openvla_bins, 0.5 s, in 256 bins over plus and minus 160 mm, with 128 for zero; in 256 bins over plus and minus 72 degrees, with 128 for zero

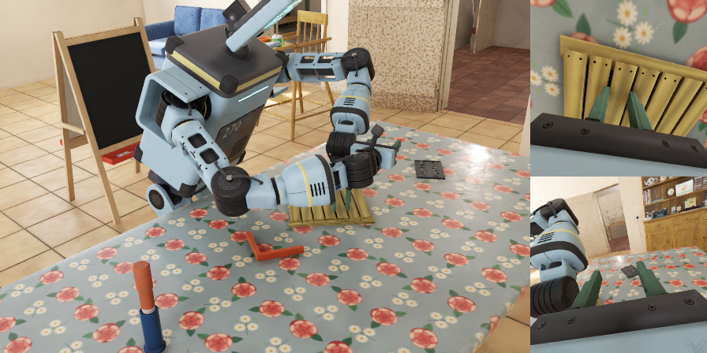R 331 -93 1431, 50 -38 77, 86 18 -47, 58. L 234 92 1615, 4 91 41, -100 5 0, 30. Base. Camera 810, -4 -90 -43

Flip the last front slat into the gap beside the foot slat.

128 128 128 128 128 128 134 129 128 128 128 128 128 104 128 128 128
